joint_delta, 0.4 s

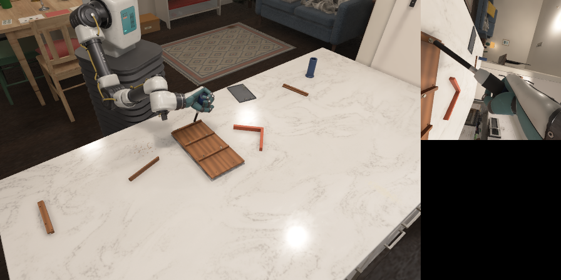R joints 33 16 96 75 -69 -112, 644 -145 158, 86 30 -41, -24 95 20, 0, tips 35 62 103, 20 35 71, 5 34 70, -9 31 66, -24 37 54. Torso joints 276. Base. Camera 1131 -943 832, -40 62 -67, 85 53 -1

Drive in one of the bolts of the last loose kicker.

R532525482486516479500t499503499i501509487m500508487r499510487l503501500 B500500500
